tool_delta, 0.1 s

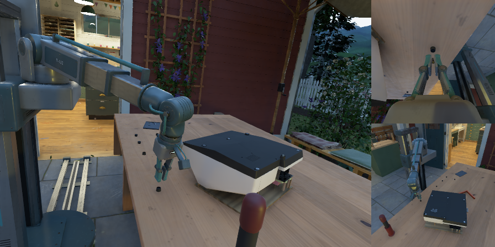R -43 343 612, -14 97 21, -82 1 -57, 6. Base. Camera 1163, 3 26 96, 100 -10 0

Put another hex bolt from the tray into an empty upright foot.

R500500502500500500494 B500500500
